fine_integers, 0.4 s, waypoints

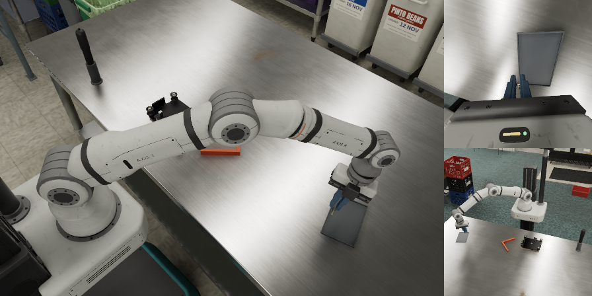R 556 -441 69, -21 14 -97, 30 -93 -19, 8. Base. Camera -43 -594 923, 47 46 -75, 70 -72 -1
55622,-44083,6949,-29208,-4805,2736,768,0,0,0

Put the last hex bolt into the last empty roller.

55485,-31750,8359,-25174,-10182,2097,0,26,-3,4
